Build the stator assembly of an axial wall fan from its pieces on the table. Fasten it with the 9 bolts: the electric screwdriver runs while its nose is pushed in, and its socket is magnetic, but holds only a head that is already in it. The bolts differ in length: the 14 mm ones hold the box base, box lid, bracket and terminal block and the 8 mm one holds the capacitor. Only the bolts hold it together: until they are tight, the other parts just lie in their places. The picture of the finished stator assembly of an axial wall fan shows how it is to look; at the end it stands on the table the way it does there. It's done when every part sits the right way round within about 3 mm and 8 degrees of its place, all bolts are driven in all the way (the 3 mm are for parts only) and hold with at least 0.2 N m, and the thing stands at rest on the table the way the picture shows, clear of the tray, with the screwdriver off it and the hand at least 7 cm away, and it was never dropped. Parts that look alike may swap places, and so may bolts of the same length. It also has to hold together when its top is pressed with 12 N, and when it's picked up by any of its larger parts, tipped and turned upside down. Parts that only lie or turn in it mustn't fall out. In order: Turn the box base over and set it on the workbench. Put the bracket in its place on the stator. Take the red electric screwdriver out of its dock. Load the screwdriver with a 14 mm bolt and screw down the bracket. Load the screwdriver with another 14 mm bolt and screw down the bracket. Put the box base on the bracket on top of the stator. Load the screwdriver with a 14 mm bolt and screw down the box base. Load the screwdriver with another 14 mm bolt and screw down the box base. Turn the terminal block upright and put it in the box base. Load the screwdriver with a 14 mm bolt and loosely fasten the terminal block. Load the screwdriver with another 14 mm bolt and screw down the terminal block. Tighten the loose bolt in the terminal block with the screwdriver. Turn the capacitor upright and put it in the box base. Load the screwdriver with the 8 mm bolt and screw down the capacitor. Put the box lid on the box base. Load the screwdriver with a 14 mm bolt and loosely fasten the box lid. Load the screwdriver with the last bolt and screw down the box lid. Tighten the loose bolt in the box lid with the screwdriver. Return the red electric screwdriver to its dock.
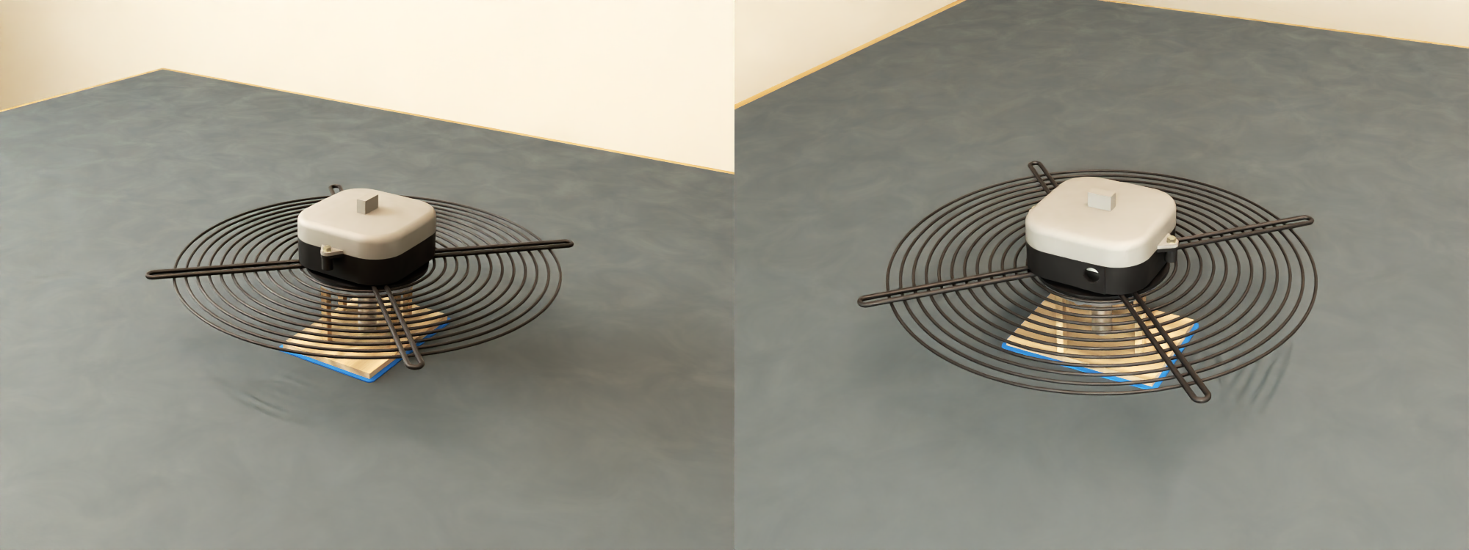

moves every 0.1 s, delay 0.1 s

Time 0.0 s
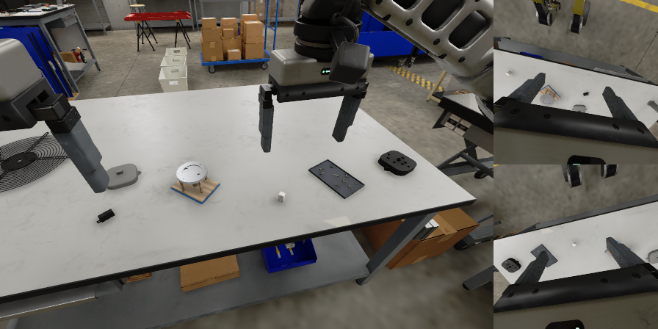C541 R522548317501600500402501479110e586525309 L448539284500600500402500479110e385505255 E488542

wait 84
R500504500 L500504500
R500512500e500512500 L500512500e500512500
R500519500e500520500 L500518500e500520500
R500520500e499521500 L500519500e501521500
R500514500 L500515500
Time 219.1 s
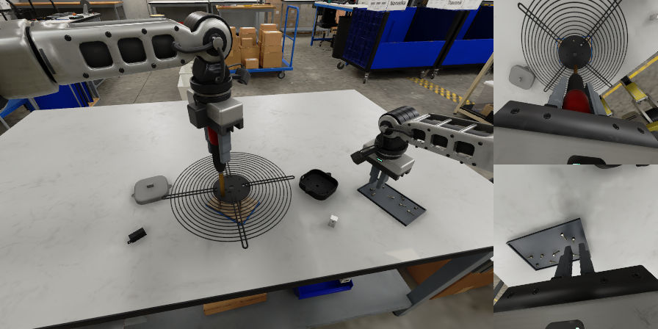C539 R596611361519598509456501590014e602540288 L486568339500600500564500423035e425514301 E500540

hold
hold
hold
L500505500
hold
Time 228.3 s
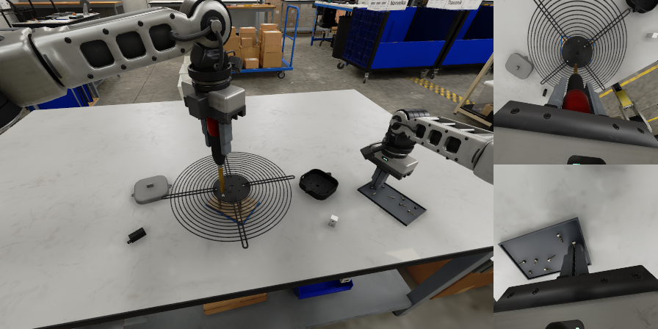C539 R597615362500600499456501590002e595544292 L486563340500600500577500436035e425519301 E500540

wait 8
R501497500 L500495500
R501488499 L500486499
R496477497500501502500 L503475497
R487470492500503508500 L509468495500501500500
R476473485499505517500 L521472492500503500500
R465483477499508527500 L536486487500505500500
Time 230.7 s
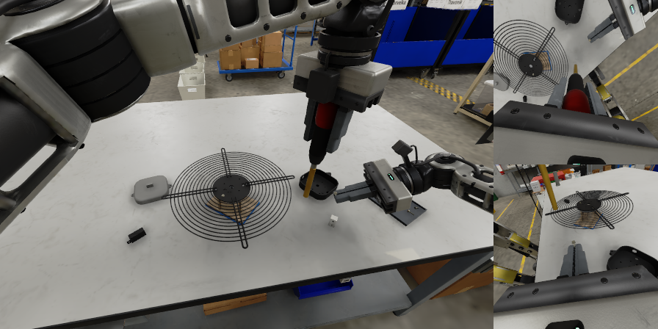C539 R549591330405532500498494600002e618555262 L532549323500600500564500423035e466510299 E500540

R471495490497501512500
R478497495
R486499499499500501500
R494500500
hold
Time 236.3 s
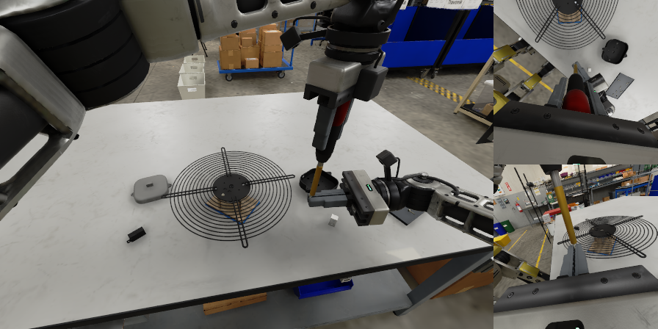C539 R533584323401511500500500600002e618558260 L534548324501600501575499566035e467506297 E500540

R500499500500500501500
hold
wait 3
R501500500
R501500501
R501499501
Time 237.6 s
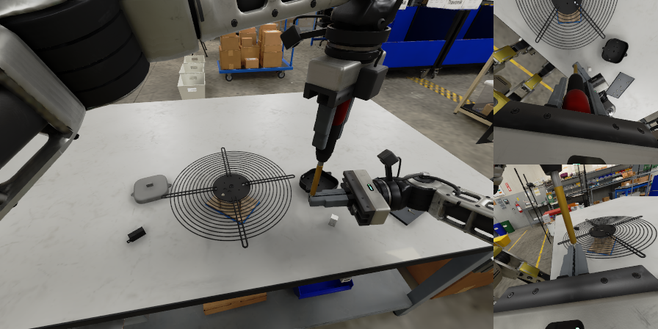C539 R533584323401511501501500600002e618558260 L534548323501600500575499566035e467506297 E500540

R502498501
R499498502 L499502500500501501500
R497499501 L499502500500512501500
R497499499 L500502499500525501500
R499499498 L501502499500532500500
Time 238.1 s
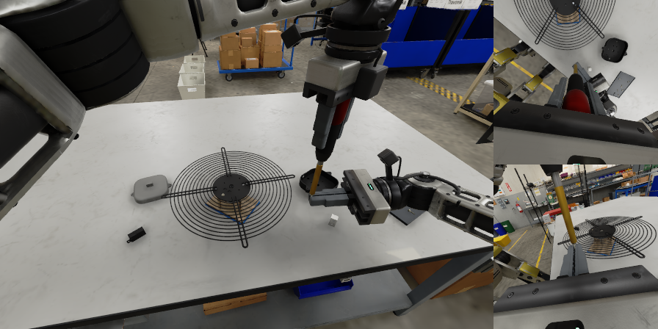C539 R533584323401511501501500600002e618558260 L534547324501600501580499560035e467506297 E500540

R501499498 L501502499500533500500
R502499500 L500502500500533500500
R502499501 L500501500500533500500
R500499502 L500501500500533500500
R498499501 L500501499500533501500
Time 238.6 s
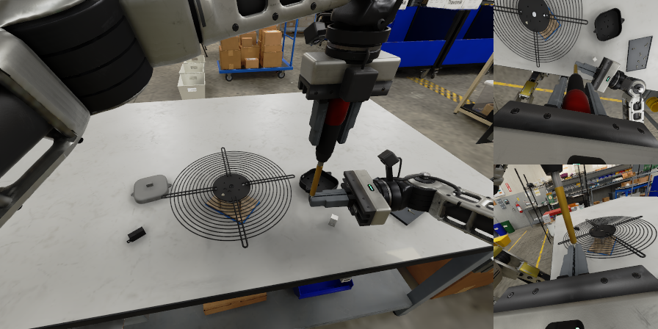C539 R533584323401511501501500600002e618558260 L534548323501600500600499505035e467507297 E500540

L500500499500533501500
L501499499500533500500
R500500499 L501500499500533499500
R501500499 L501500499499533499500
L500499500500532500500
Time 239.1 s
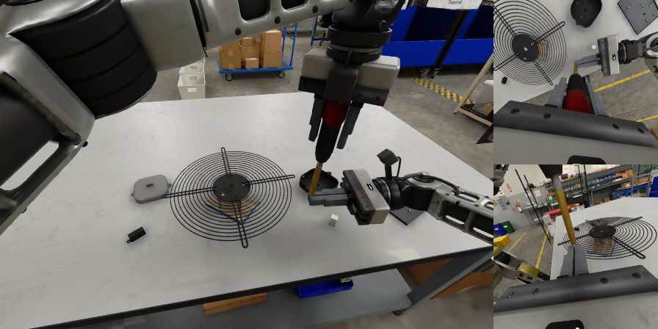C539 R533584323401511501501500600002e618558260 L534548323500600501584500446035e468508298 E500540

R500499501 L500499500500530500500
L500500500500513500500
R499500500 L500500500500493500500
L500500500500495500500
R500499500 L500500499500506500500
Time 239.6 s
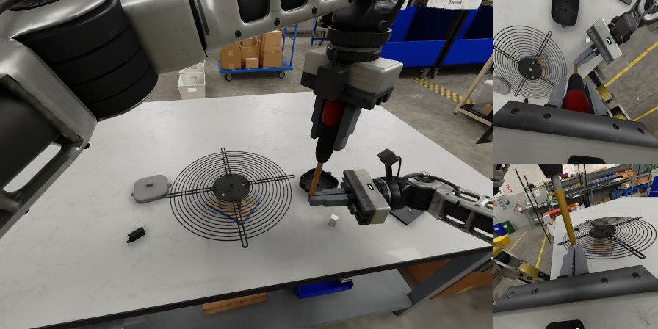C539 R533584323401511500500500600002e618558260 L534548323500600500563500423035e468509298 E500540

R500499500 L500500500500503500500
L500500500499494500500
L500501500499495500500
L500501499500502500500
R500499500
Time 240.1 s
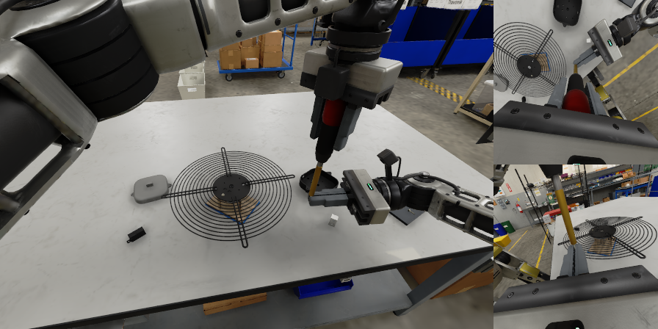C539 R533584323401511500500500600002e618558260 L534548323500600500564500423035e468509298 E500540

R500500500 L499500500500500500500
hold
hold
R500500500
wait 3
R500501500
R500502500
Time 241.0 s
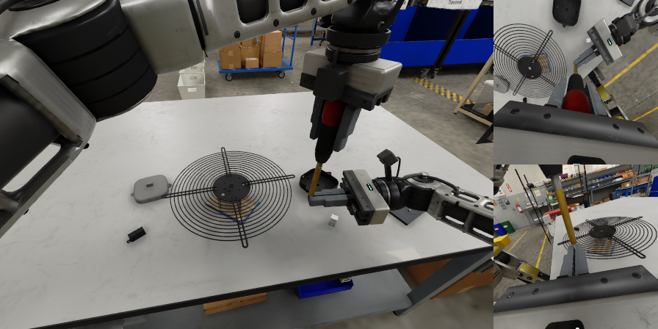C539 R533584323401511500500500600002e618558260 L534548323500600500563500422035e468509298 E500540

hold
hold
hold
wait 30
R500500499500500499514
R500500499500500499512
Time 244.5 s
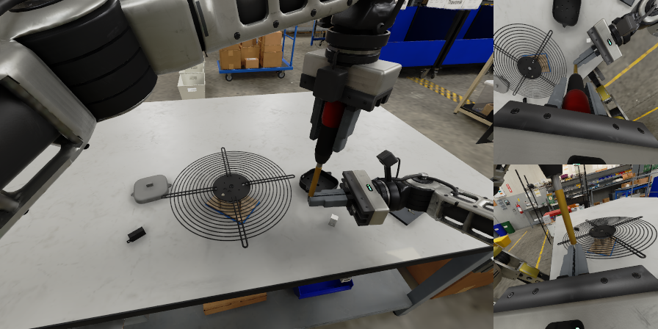C539 R533584323401510501501500600002e617559260 L534549323500600500563500422035e468509298 E500540

hold
hold
R501499500 L500499500
R509499500 L492495506
R520498501500500500509 L481489515
R522499506491502495500 L471490523
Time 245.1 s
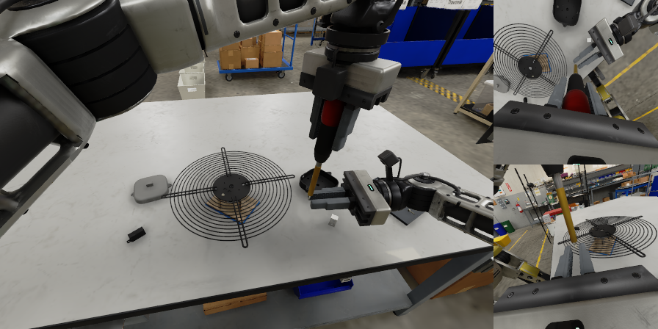C539 R534584323401511500500500600014e618558260 L532548324500600500562500422035e467509298 E500540

R518501511480504488515 L467495527
R512502515471507483500 L464500529
R508504518466510480512 L463501529
R506505519464514478500e497476519 L463503529
R505504519465517478511 L464505529
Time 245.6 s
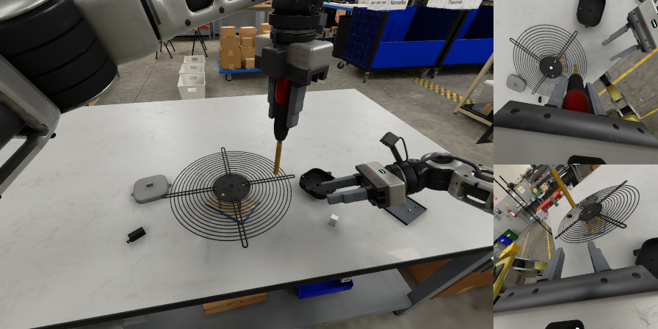C539 R543585329406534501514537592046e620550263 L515546339500600500563500422035e456509301 E500540

R505504520467520478500 L466511527
R505504519468522478511 L470516523
R505504519470525478500 L476517518500499500500
R506504520472528477511 L485513512
R507504520475531477500 L493507505
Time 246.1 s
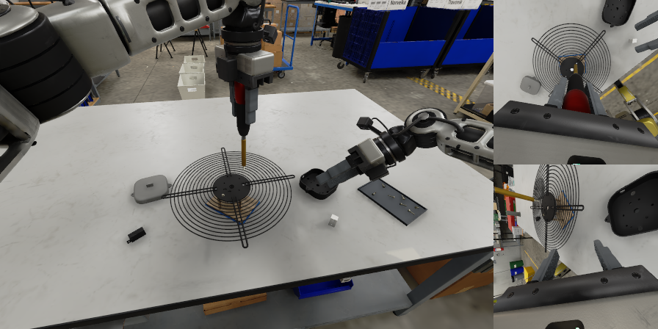C539 R546588340429570500564564543068e615539274 L498553352501600500563500422035e447513303 E500540

R509504520478532477512 L497502502
R509503520481534478500
R508501520484535478511
R508501520487536478500e470478523
R508501521490537478508
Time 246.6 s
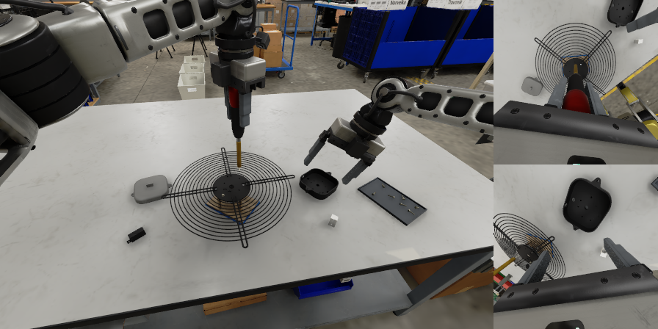C539 R551589351465594500590534472102e603528287 L496555354501600500563500422035e446514303 E500540

R508504519493536479500
R507509516496532481500
R505517511498521487500
R503523504500509495500
R502519500
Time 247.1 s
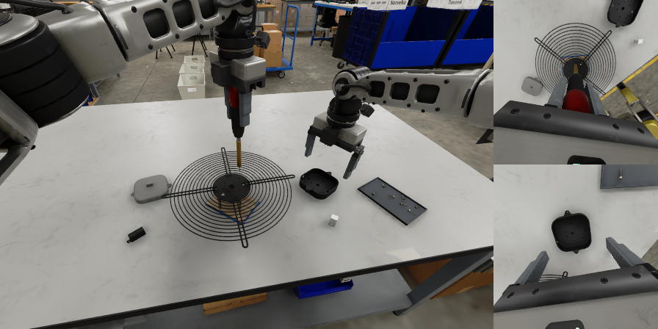C539 R555593360500600499564499423110e586523298 L496555354501600500563500423035e446514303 E500540

hold
L500499499
hold
R500500500
hold
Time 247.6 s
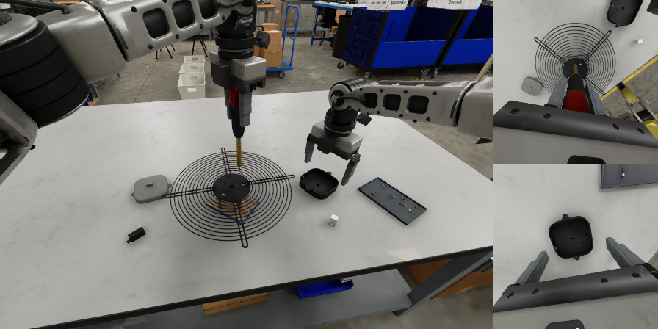C539 R555598360501600500562499422110e586525298 L496555353501600500563500423035e446514303 E500540

hold
hold
hold
hold
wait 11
L499504501
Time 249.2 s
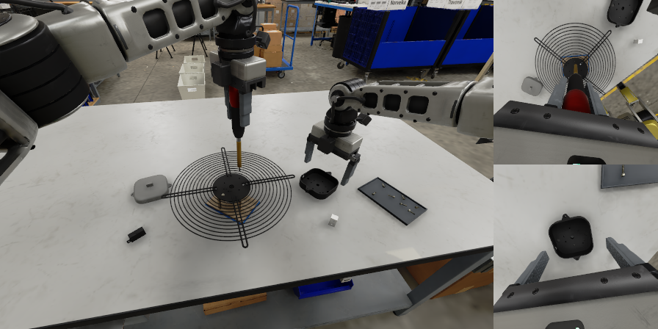C539 R555598360500600500562499422110e586525298 L496555353501600500563500423035e446514303 E500540

L498510503
L498514504
L500514503
L501510502
hold
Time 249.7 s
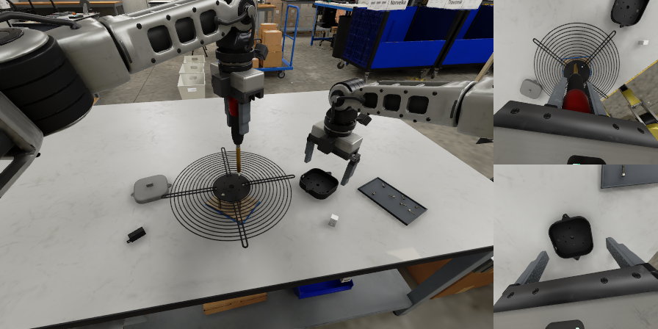C539 R555598360500600500562499422110e586525298 L496561355500600500563500423035e446517304 E500540

L500499500
hold
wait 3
L500500499
hold
L499501499
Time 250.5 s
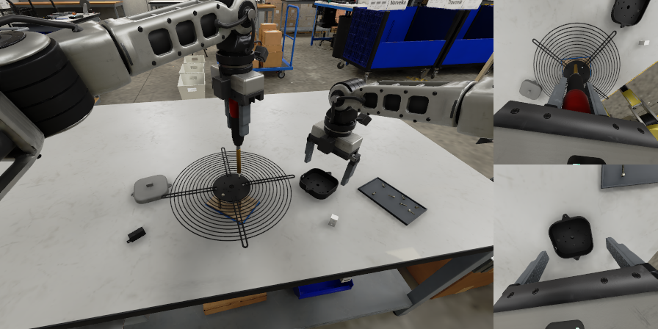C539 R555598360500600500562499422110e586525298 L496561355501600500563500423035e446517304 E500540

L499502499
L500502500
L500502500
L500501500
L500501500
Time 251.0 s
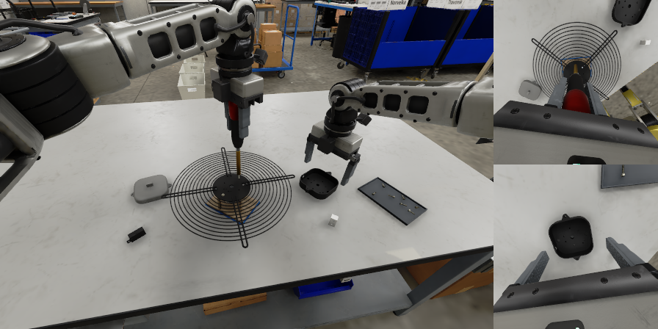C539 R555598360500600500562499422110e586525298 L495562355501600500563500423035e445518304 E500540

hold
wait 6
L500499501
L500496500
L500494500
hold
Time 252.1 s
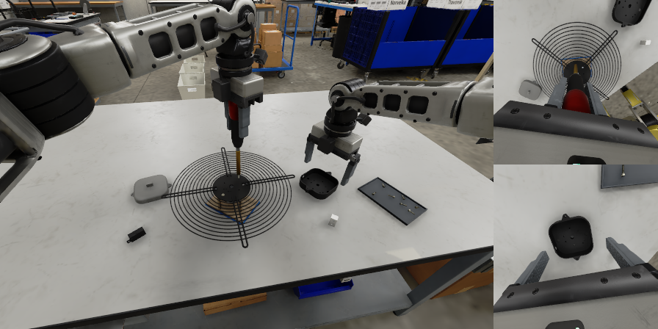C539 R555598360500600500562499422110e586525298 L495562355500600500563500423035e445518304 E500540

L501499500
L501501499
L500501499
L499501499
L500501500
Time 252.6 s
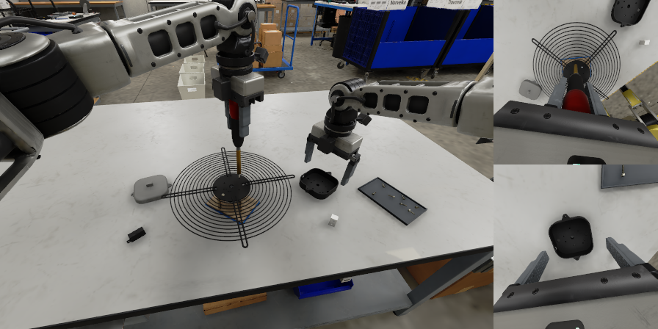C539 R555598360500600500562499422110e586525298 L496562355501600500563500423035e445518304 E500540

L500501500
L500501500
hold
hold
hold
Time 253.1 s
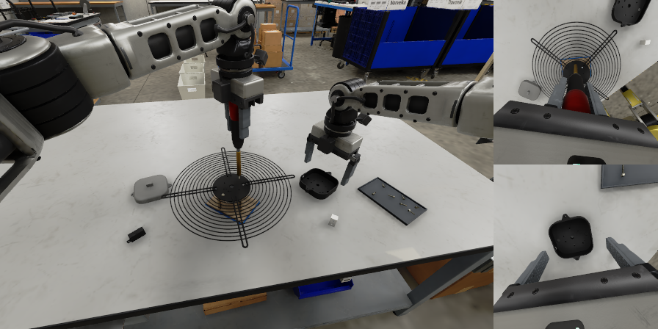C539 R555598360500600500562499422110e586525298 L496563355501600500563500423035e445518304 E500540

L500499500
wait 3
L500500500
L500502500
L500503500
L500503500
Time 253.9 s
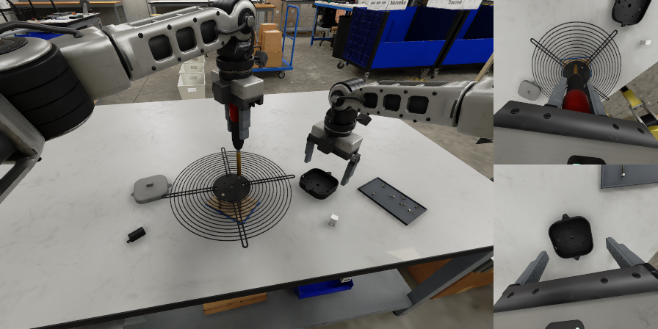C539 R555598360500600500562499422110e586525298 L496564355501600500563500423035e445518304 E500540

L500503500
L500503500
L500504501
L500505501
hold
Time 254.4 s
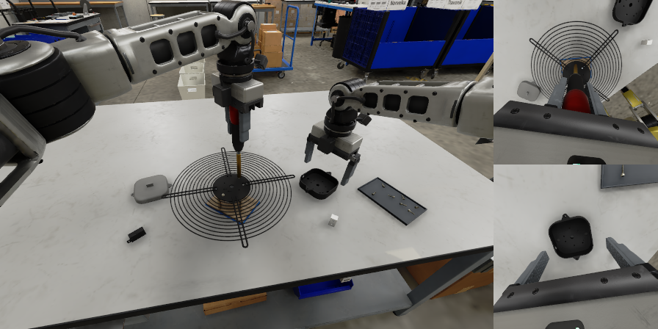C539 R555598361500600500562500422110e586525298 L496565355501600500563499423035e445519304 E500540

hold
L500504500
hold
L500505501
hold
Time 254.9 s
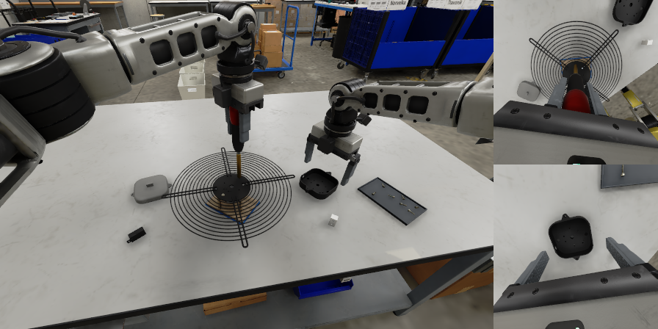C539 R555598360500600500562500422110e586525298 L496565355501600500563500423035e445519304 E500540

hold
hold
hold
L500505500
hold
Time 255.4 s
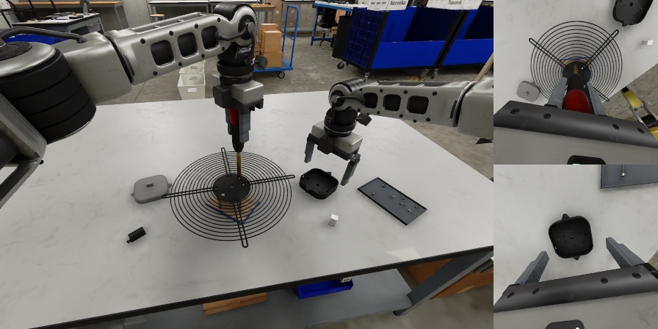C539 R555598360500600500562500422110e586525298 L496565355501600500563500423035e445520304 E500540

hold
hold
hold
L500505501
hold
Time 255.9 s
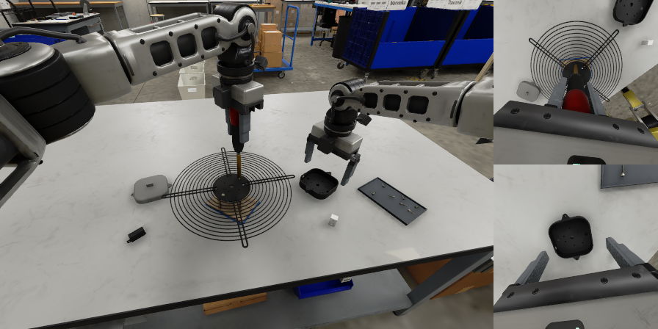C539 R555598361500600500562500422110e586525298 L496566355501600500563500423035e445520304 E500540

hold
hold
hold
L500505501
hold
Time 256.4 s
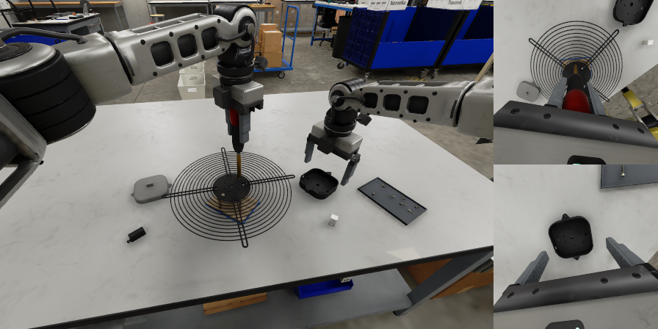C539 R555598361500600500562500422110e586525298 L496566355501600500563500423035e445520304 E500540

hold
hold
hold
hold
hold
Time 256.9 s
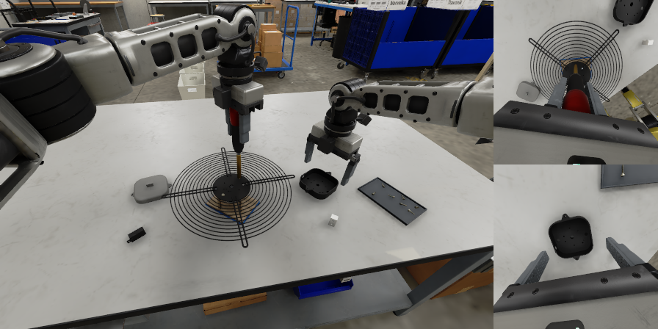C539 R555598361500600500562500422110e586525298 L496566355501600500563499423035e445520304 E500540

hold
L500505500
hold
hold
L500505501
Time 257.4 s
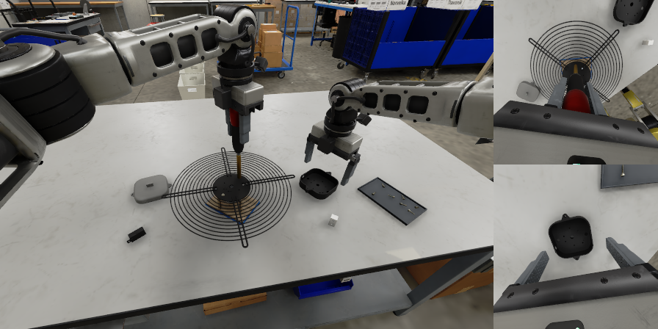C539 R555598361500600500562500422110e586525298 L496566355501600500563500423035e445520304 E500540

hold
hold
L500505501
hold
hold
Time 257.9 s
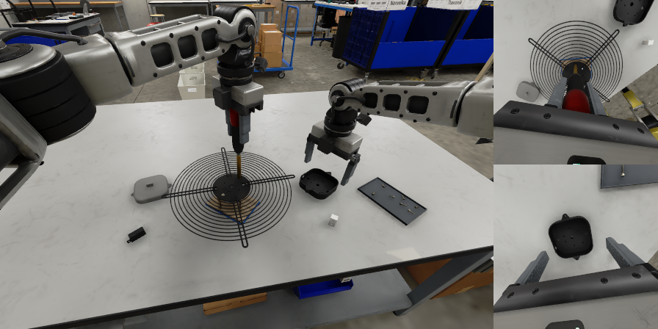C539 R555598361500600500562500422110e586525298 L496566355501600500563499423035e445520304 E500540

hold
hold
L500505500
hold
hold
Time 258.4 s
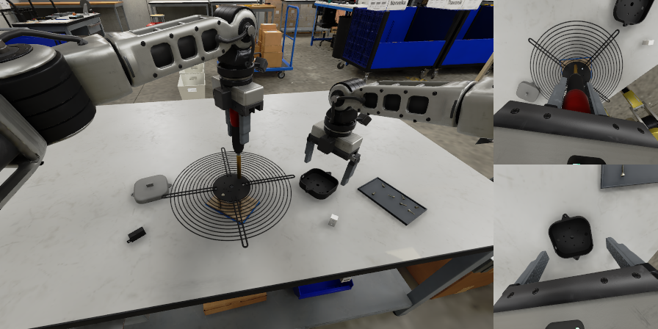C539 R555598361500600500562500422110e586525298 L496566355501600500563500423035e445520304 E500540

hold
L500505501
hold
hold
hold
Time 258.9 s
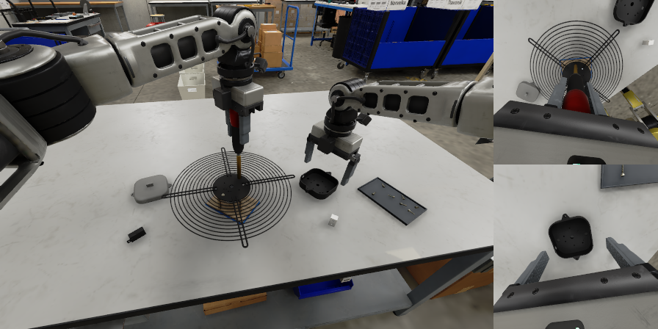C539 R555598361500600500562500422110e586525298 L496566355501600500563500423035e445520304 E500540

hold
hold
L500505501
hold
hold
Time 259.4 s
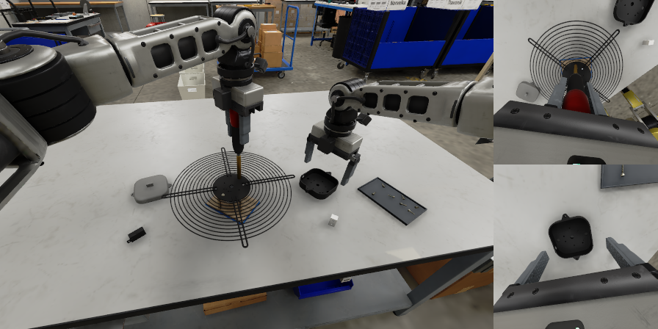C539 R555598361500600500562500422110e586525298 L496567355501600500563499423035e445520304 E500540

hold
hold
hold
hold
hold
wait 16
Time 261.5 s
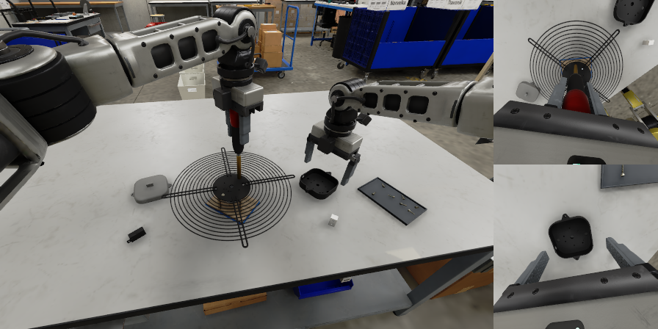C539 R555598361500600500562500422110e586525298 L496567355501600500563500423035e445520304 E500540

hold
hold
hold
hold
hold
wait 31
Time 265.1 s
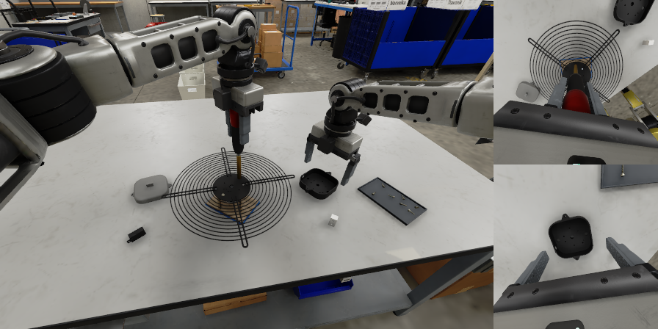C539 R555598361500600500562500422110e586525298 L496567355501600500563500423035e445520304 E500540

R500502501
R498511503 L500504501500496500500
R496522506 L500502501500492500500
R497527506 L500501501500493500500
R498525504 L501499501
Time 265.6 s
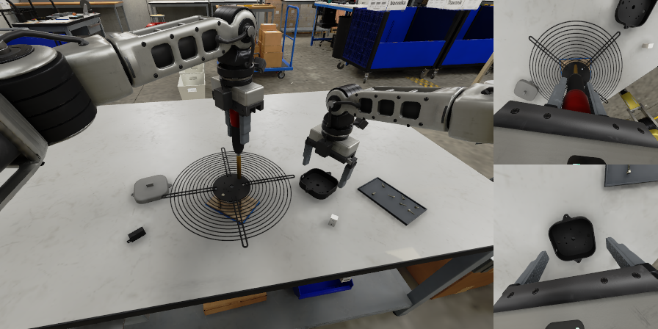C539 R554602362500600500562499422110e584528299 L496566355501600500568499426035e445520304 E500540

R499520501 L501493500
R499515500 L500488500501500500500
R500508499501499500500 L500486500
L500493499
L500498499
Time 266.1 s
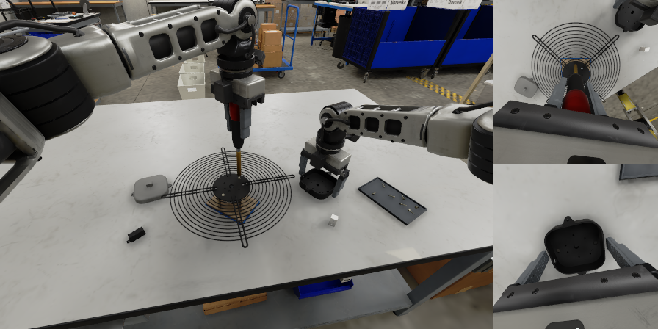C539 R553612362500600500563500422110e581534300 L496563355501600500570500428035e445518304 E500540

hold
hold
R500500500500500500475
hold
hold
